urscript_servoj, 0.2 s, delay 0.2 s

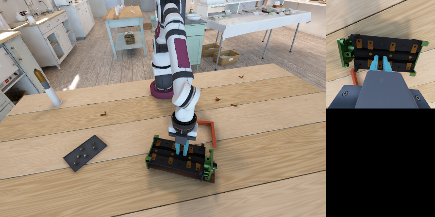R joints 3 49 79 -17 62 6, 485 -23 77, 0 0 -100, -43 -90 0, 13. Camera 762 -117 539, -74 10 -66, 17 98 -4
servoj([0.0450, 0.8481, 1.3743, -0.2966, 1.0772, 0.1076])
rq_move(212)

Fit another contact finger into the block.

servoj([0.0446, 0.8306, 1.3702, -0.3055, 1.1025, 0.0999])
rq_move(228)
